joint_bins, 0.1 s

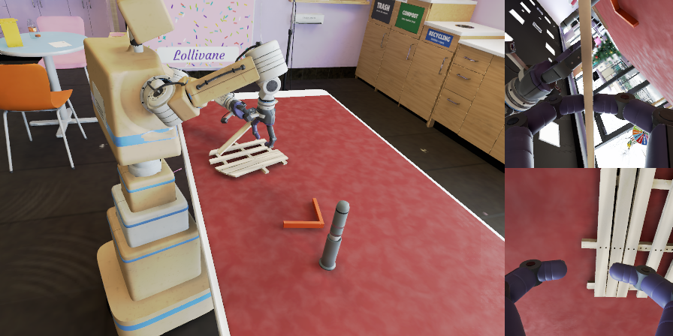R joints 127 31 -122 111 -65 23 74, 384 -242 146, 1 4 -100, -6 100 4, 38, tips 0 -28 130, 0 27 131. L joints 56 16 -71 88 -19 14 18, 408 -138 182, 6 -100 -4, 56 7 -82, 2, tips 0 10 129, 0 -9 130. Torso joints 417. Base. Camera -236 -1138 758, 45 70 -56, 86 -51 6

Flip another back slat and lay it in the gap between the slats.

128 127 129 128 128 128 129 78 128 128 128 128 128 128 121 125 132 121 125 131 143 0 128 128 128 128 128 128 128 128 128 128
